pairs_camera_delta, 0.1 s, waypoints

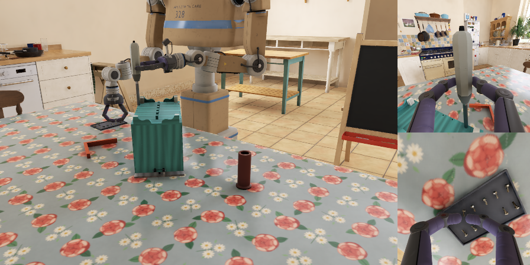R -405 -49 1607, 2 94 33, -99 7 -15, 6, tips 0 -12 129, 0 11 129. L -222 -235 1186, -88 23 -42, -47 -29 83, 23, tips 0 21 145, 0 -19 146. Base. Camera 494, -1 -94 -33

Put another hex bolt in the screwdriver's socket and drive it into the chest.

R: position x=-1 y=-1 z=-1 rotation rx=-0.4 ry=-0.1 rz=+0.2 grip=+4 thumb thumb_x=+0 thumb_y=-1 thumb_z=+1 index index_x=+0 index_y=+2 index_z=+1 | L: position x=+1 y=+6 z=+1 rotation rx=+0.7 ry=+0.3 rz=-0.6 grip=-15 thumb thumb_x=+0 thumb_y=-28 thumb_z=-13 index index_x=+0 index_y=+37 index_z=-20
